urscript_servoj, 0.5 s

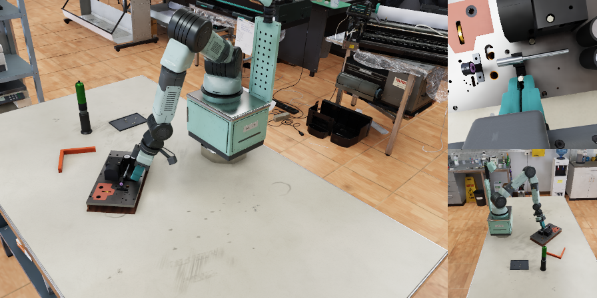R joints -30 52 -18 127 39 -11 25, 411 -8 60, 29 -28 -92, -70 -71 0, 6. Camera 1001 1020 933, -59 -60 -54, -74 68 5
servoj([-0.5259, 0.9101, -0.3226, 2.2169, 0.6834, -0.1841, 0.4419])
rq_move(239)

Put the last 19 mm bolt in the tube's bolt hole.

servoj([-0.5234, 0.9111, -0.3215, 2.2148, 0.6819, -0.1809, 0.4411])
rq_move(198)
